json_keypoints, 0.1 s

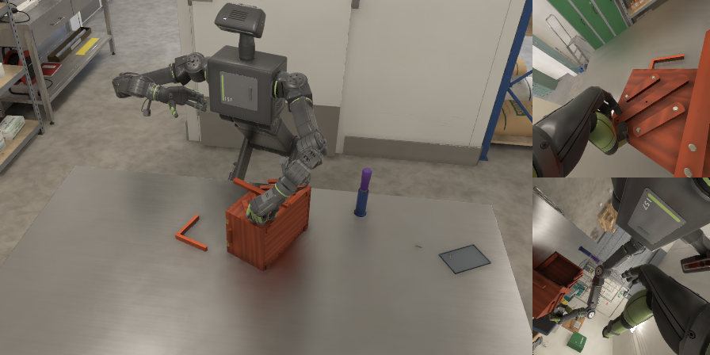R 359 -71 1118, 50 86 -11, -87 49 -8, 96, tips 15 -12 123, 21 106 124, 4 106 125, -12 107 122, -28 105 102. L 625 333 945, -2 -2 -100, -60 80 0, 5, tips 17 -32 107, 18 -59 108, 7 -45 63, -10 -43 56, -22 -42 51. Base. Camera 1807 847 2090, -74 -31 -60, -40 92 1
{"right": {"points": [299.2, -173.8, 1130.9, 409.4, -99.3, 1122.3, 308.8, -42.1, 1112.8], "thumb": [15.0, -12.0, 123.0], "index": [21.2, 106.0, 124.0], "middle": [3.9, 106.2, 125.5], "ring": [-12.3, 106.5, 122.0], "little": [-28.3, 104.6, 102.1]}, "left": {"points": [627.8, 335.5, 1065.4, 617.9, 343.4, 945.4, 632.7, 323.5, 945.4], "thumb": [17.3, -32.3, 106.8], "index": [18.1, -59.3, 108.0], "middle": [6.7, -44.7, 62.7], "ring": [-10.4, -42.8, 56.0], "little": [-21.6, -41.9, 51.2]}, "base": [0.0, 0.0, 0.000]}

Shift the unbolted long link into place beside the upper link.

{"right": {"points": [299.4, -174.1, 1130.9, 409.5, -99.4, 1122.3, 309.0, -42.4, 1112.7], "thumb": [15.0, -12.3, 123.4], "index": [20.7, 105.5, 123.9], "middle": [3.6, 106.6, 124.9], "ring": [-12.2, 106.7, 122.0], "little": [-28.3, 104.3, 101.8]}, "left": {"points": [628.0, 335.4, 1065.9, 619.7, 341.6, 946.0, 631.2, 325.2, 946.0], "thumb": [17.1, -37.2, 103.8], "index": [19.3, -53.0, 104.4], "middle": [6.7, -44.5, 63.3], "ring": [-10.6, -43.0, 55.8], "little": [-21.2, -41.9, 51.3]}, "base": [-0.1, 0.1, 0.000]}
